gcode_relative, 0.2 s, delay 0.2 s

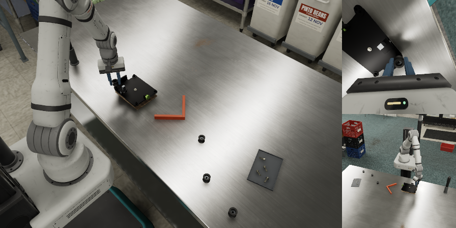R 451 256 63, 0 -1 -100, -82 58 0, 27. Base. Camera -43 -594 923, 47 46 -75, 70 -72 -1

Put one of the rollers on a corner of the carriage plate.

G91 G1 X-0.4 Y0.1 Z-3.3 A0.0 B0.0 C0.0 S0.0
